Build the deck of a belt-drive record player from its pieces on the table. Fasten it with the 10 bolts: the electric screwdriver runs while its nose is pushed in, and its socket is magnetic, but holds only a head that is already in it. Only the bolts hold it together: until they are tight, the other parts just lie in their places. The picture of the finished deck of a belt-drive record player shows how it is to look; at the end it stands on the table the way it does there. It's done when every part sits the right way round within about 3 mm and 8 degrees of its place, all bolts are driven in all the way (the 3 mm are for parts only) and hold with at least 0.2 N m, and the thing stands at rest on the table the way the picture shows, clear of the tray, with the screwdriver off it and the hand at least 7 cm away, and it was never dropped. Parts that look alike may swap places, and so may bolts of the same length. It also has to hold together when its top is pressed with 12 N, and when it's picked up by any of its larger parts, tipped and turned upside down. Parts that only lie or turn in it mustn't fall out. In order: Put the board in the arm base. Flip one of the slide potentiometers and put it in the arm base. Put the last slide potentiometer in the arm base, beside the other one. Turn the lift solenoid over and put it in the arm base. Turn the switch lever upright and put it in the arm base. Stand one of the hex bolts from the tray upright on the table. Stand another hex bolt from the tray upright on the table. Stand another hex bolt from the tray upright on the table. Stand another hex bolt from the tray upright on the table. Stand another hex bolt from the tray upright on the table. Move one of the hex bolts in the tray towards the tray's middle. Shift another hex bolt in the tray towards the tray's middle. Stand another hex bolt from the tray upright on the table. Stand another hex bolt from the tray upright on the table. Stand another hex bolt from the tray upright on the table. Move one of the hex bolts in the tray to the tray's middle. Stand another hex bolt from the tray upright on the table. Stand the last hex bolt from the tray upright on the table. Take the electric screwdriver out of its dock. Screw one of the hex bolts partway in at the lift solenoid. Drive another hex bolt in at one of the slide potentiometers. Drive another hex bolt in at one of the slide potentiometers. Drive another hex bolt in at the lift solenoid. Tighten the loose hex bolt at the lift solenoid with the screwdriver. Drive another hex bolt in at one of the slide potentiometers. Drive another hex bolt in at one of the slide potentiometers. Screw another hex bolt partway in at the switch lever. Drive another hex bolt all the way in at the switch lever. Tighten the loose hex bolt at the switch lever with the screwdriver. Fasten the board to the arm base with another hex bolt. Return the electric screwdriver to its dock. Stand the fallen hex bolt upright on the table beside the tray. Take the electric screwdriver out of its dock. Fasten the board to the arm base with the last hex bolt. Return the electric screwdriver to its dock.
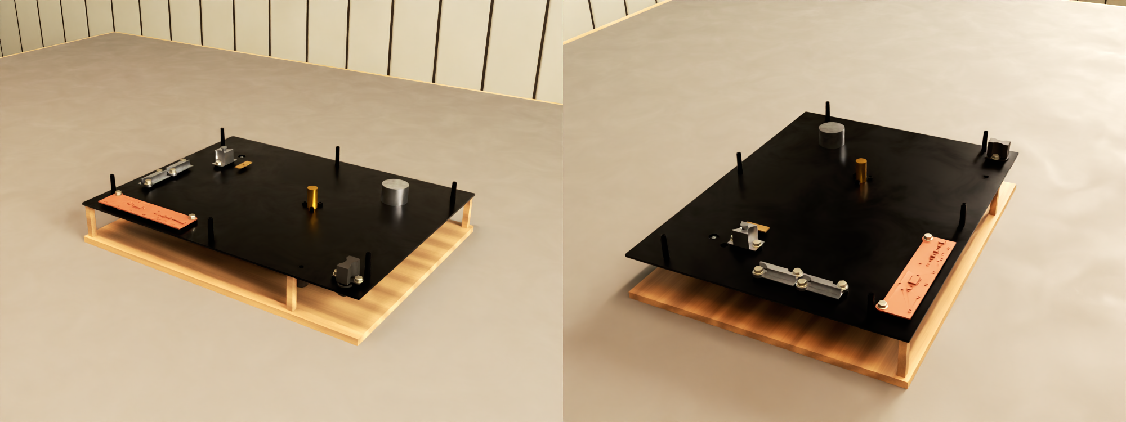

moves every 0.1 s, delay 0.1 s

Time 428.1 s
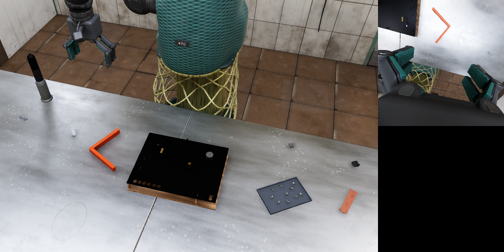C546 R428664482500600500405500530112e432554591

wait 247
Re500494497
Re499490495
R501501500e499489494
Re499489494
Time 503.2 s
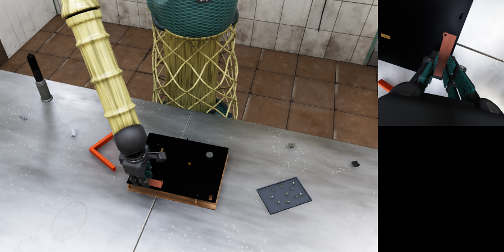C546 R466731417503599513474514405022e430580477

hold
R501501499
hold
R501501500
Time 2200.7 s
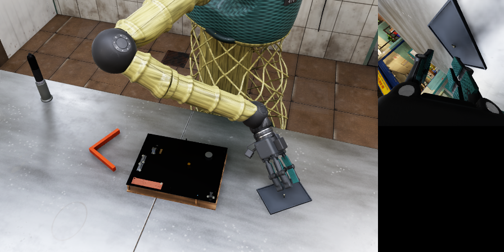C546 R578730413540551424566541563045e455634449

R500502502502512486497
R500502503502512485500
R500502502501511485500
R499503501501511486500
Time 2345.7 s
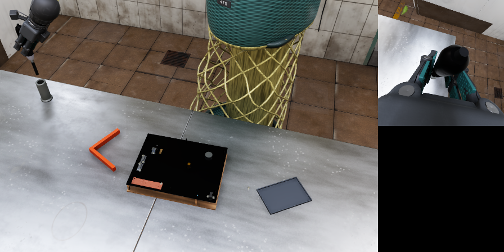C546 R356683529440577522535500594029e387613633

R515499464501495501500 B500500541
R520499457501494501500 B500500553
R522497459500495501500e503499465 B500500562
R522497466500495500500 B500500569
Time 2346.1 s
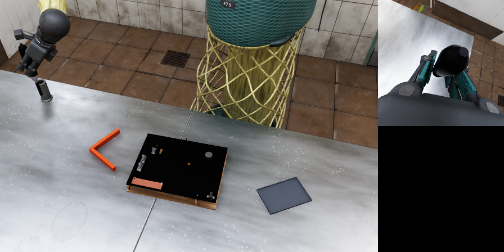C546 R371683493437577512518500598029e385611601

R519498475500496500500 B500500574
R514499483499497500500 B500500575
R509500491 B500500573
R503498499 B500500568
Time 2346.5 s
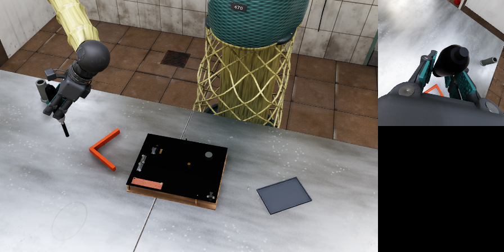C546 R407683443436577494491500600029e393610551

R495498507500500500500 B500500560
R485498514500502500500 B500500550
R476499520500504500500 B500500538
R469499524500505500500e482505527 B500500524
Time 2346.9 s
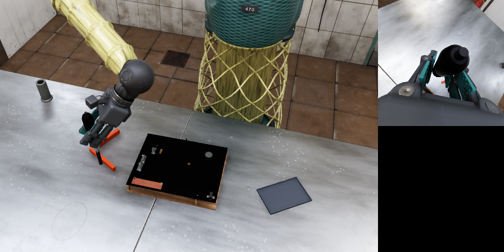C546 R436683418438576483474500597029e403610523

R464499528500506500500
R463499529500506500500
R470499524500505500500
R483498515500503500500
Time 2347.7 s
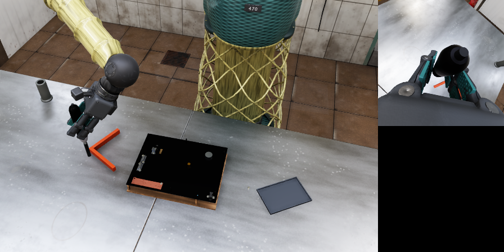C546 R424683428437577487480500598029e395612533

hold
R502499500
R501498501
hold
hold
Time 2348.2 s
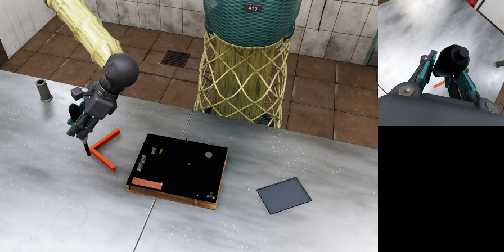C546 R424683428437577487481500598029e395612533

R501499500
hold
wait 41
R502493500
R503482500
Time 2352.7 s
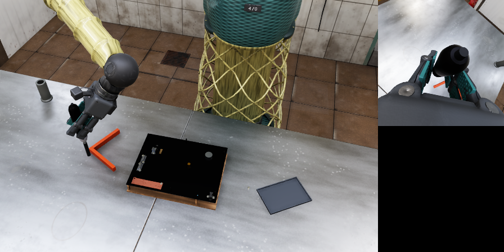C546 R423683428437577487481500598029e395612533

R506469500499502498500
R511458501497505496500
R518453500495508494500e503487500
R524455499495511492500
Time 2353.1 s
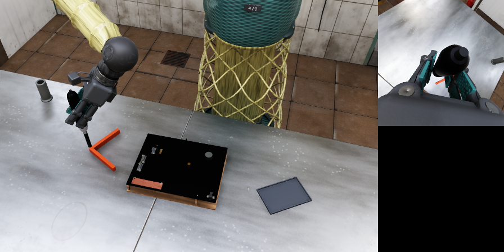C546 R427669428440579488485504599029e396608534

R529462498494513490500
R531468498494514489500
R532475499494515489500
R531479499495515489500e510482490
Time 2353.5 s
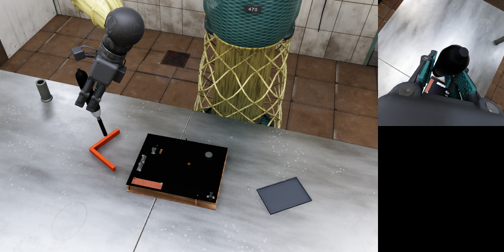C546 R439654427450586491505514599029e398603532

R531483499495516490500
R531486499496516490500
R531490499496516490500
R530491499497516490500
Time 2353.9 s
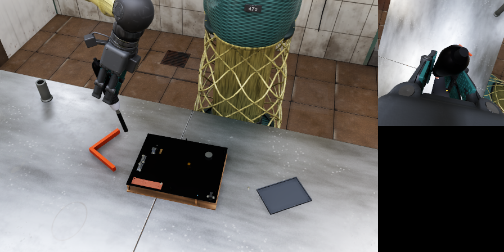C546 R452648427462592495530518594029e402597527

R530492499498517490500
R530494498498517490500
R530496498498517491500
R528497498499517492500
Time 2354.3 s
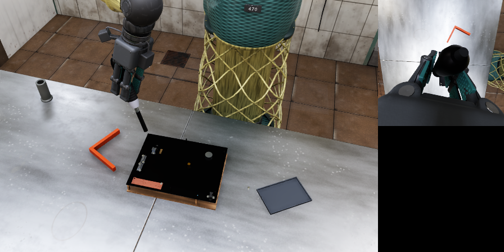C546 R464645426474597499555515582029e406596522

R527499498499517492500
R527500499500518492500
R528500499501518492500e506505489
R528500498501518492500
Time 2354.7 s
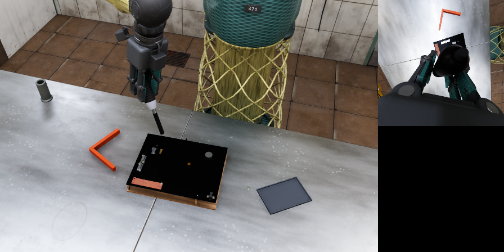C546 R476645425486599504576508565029e409595518

R528502498501518492500
R527504498502517493500
R527504498502517493500
R527505498503518493500
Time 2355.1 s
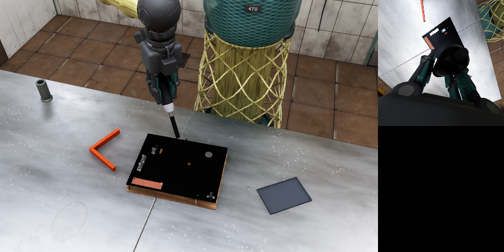C546 R488646424499600509590498543029e412597513

R527505498503518493500
R526506499504518494500
R526506499505518494500
R526507499505518494500e506508490
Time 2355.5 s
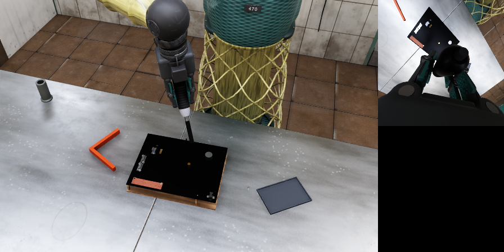C546 R499649424511599513598487517029e415597508

R526508499505517495500
R526510499505517495500
R526511499506517495500
R526512499506518495500
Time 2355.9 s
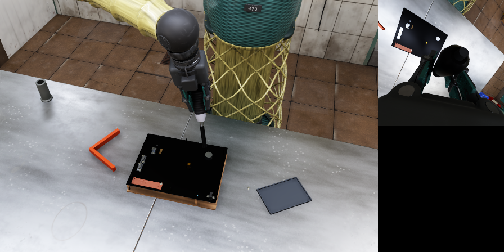C546 R510653423522596517597480490029e418600504

R525513500507518496500
R524514500507517496500
R524515499508517496500
R525516499508517496500
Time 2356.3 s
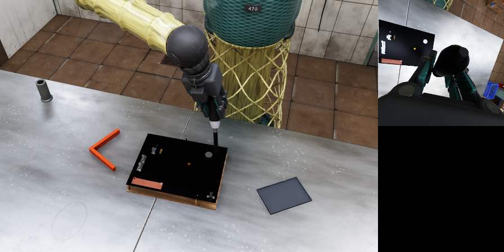C546 R521659422532593520590477463029e421603500

R524517500508517496500e505514492
R524519500508516496500
R524521499509516496500
R525522498510516497500
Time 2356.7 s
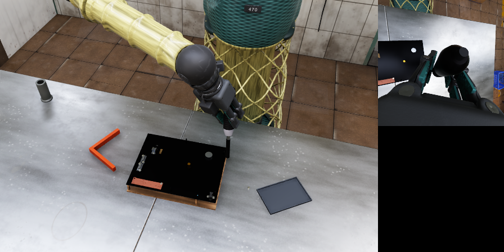C546 R531667422542588522576478439029e424608496

R525525498510516497500
R524526498510516497500e506523490
R522531499510516497500
R522538500510516497500
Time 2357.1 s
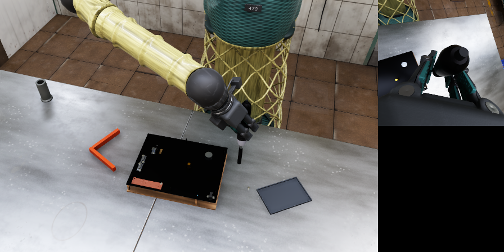C546 R542678421551582525559487420029e428615492

R521545501510514498500
R519546501509512498500e508529492
R514543501506509499500
R508534501504506499500
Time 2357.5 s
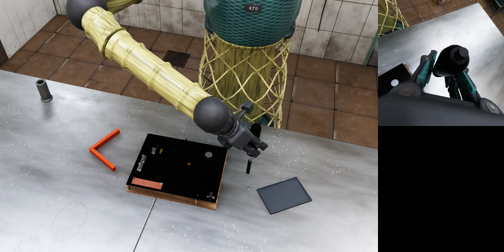C546 R551698421559577525542498409029e431625488

R504523500
R502517500500501500500
R501511500
R500505500
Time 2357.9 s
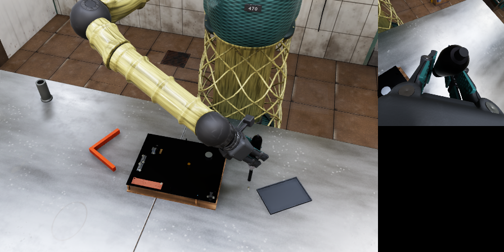C546 R552707421560576525538500408029e433632486

hold
hold
hold
hold
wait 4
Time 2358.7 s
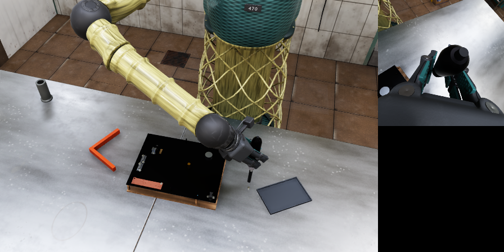C546 R552708421560576525538500408029e433633486

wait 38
R502501500
R503503501
R503504501
R502504500
R501504500
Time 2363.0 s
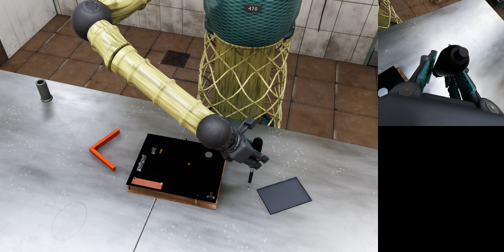C546 R553710421560576525538500408029e434633486

R500505500
R500505500
R500504501
R500503501
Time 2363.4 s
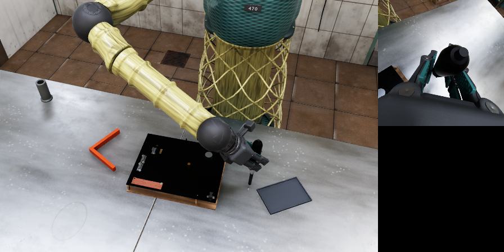C546 R553712421560576525538500408029e434635485

R500503501
hold
R501501500
R501501500
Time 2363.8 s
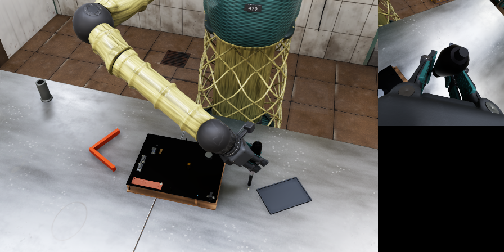C546 R553714421560576525538500408029e434635485

R500502500
R500502500
R500502500
hold
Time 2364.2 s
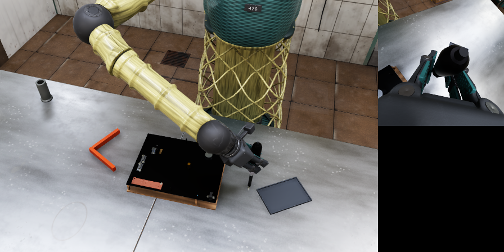C546 R553715421560576525538500408029e434636485

R500499500
hold
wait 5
R501500500
hold
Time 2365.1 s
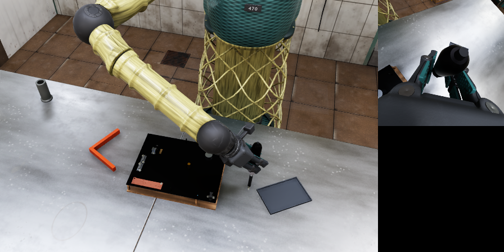C546 R553715421560576525538500408029e434636485

hold
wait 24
R500499500
R500495500
R500491500
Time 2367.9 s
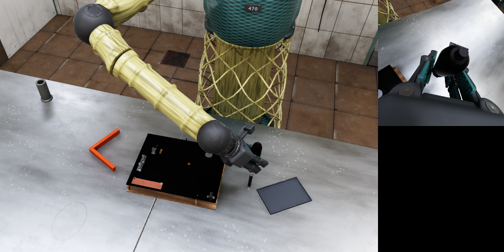C546 R553715421560576525538500408029e434636485

R501486500
R500485499
R499487494
R498492491
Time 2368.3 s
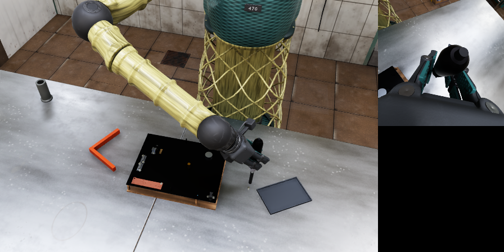C546 R553709421560576525538500408029e434633485

R499495492
R500497495
R500498498
hold
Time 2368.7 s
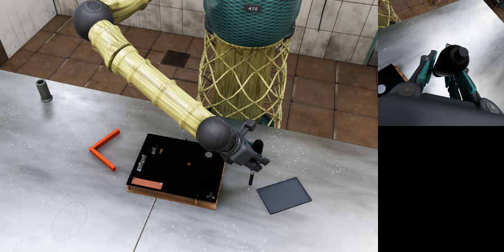C546 R553708418560576525538500408029e435633485

R500499500
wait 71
R499501500
R498503500
R498505501
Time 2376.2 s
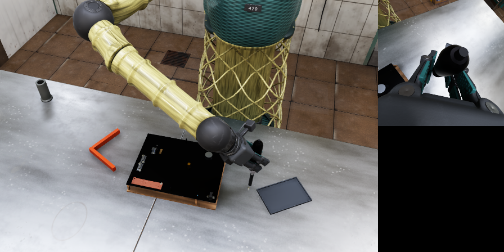C546 R552708417560576525538500408029e435633485

R499505501
R500504500
R501503500
R501502500
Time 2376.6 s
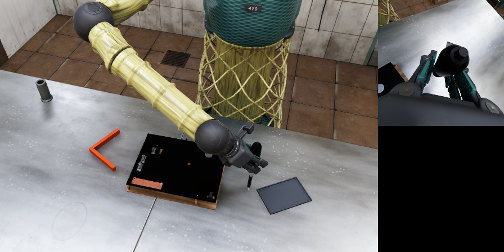C546 R552711418560576525538500408029e435634485

R500502500
hold
hold
hold
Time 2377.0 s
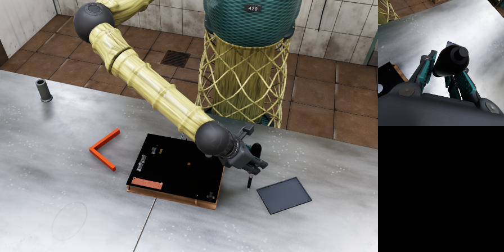C546 R552712418560576525538500408029e435635485

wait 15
R501500501
hold
hold
hold
hold
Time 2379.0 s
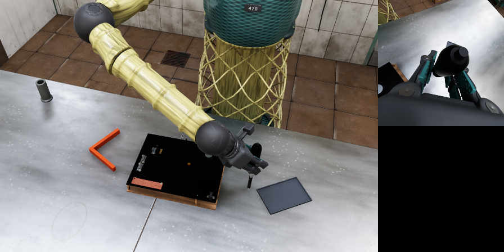C546 R552712418560576525538500408029e435634485

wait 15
R500500500
R500501500501498500500
R500500500500496500500
R500500500500494500500
R500501500500492500500
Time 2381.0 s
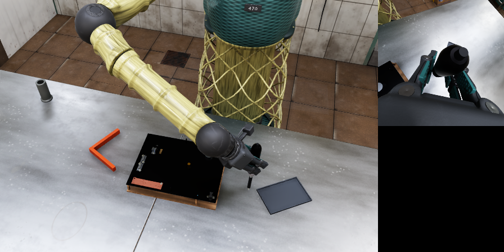C546 R552712418559576527542500409029e436635484

R500501501500491500500
R501500501500491500500
R501500501500491500500
R500500501500491500500
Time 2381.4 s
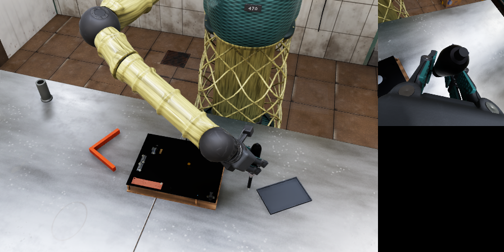C546 R552712418555576535553500415029e439636482

R500500501500491500500
R500500501500490500500
R500500500500490501500
R501500500500491501500
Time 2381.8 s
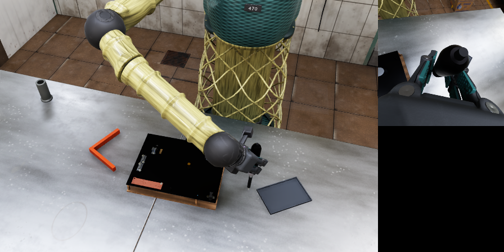C546 R552712418550576542565500424029e443637479

R501500500500491500500
R500500500499491500500
R500500500499491500500
R500500500499492500500
